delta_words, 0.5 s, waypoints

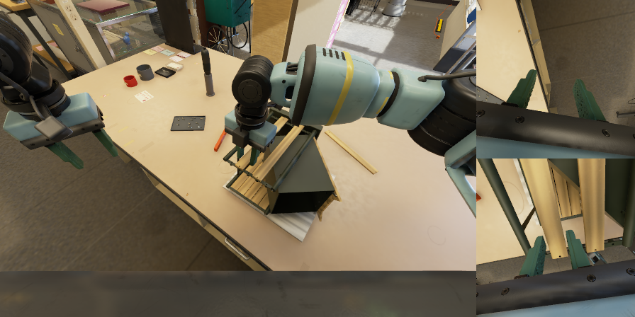R 23 384 305, -3 100 -4, 80 0 -61, 32. L -298 299 240, 0 100 0, -87 0 -49, 56. Base. Head 0 52. Camera 568, 0 79 62, 100 0 0

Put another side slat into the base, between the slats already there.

R right 1 up 7 tipaway 0 open 1 L right 0
